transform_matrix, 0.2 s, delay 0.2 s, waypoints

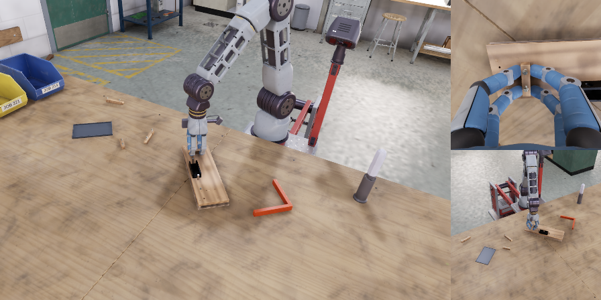R 703 -175 39, 0 0 -100, 77 64 0, 9, tips 18 -12 146, 18 12 146, -18 13 146, -18 -12 146. Base. Camera 1562 265 764, -75 -28 -59, -42 91 9
matrix: -0.638 0.770 0.001 0.703 0.770 0.638 0.003 -0.175 0.002 0.003 -1.000 0.039; gripper: 0.009; thumb: 0.018 -0.012 0.146; index: 0.018 0.012 0.146; middle: -0.018 0.013 0.146; ring: -0.018 -0.012 0.146
base: 0.000 0.000 0.000

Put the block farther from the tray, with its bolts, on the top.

matrix: -0.648 0.762 -0.004 0.703 0.762 0.648 0.001 -0.175 0.003 -0.002 -1.000 0.039; gripper: 0.011; thumb: 0.018 -0.013 0.146; index: 0.018 0.014 0.146; middle: -0.018 0.014 0.146; ring: -0.018 -0.013 0.146
base: 0.000 0.001 0.000
